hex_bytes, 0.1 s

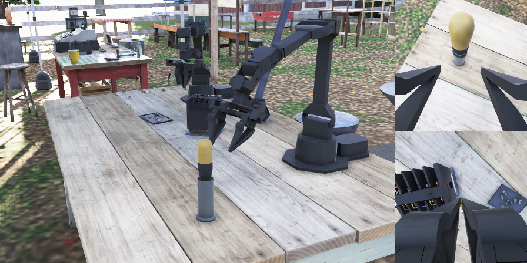R -59 341 1625, -1 100 -7, -91 2 42, 2. L 53 350 952, -39 85 -36, -69 -1 73, 62. Camera 525, -1 31 95, 100 2 0

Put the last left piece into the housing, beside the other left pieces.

7EF7448067F37F8772FED800800800800800800109
